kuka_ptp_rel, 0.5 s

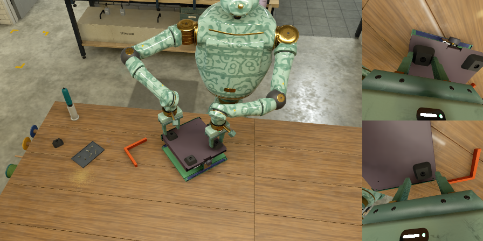R joints 91 56 -104 111 -126 89 -9, 433 -269 149, 0 0 -100, 65 -76 0, 62. L joints 64 0 -69 74 95 -122 148, 469 -42 128, 0 -1 -100, 65 -76 1, 47. Torso joints 349. Base. Camera 1497 -13 1385, -67 -13 -73, -16 99 -3

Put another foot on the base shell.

L: PTP_REL {A1 -0.36, A2 -0.12, A3 0.21, A4 -1.05, A5 -1.05, A6 0.87, A7 -1.42}
L: GRIP(43.5)
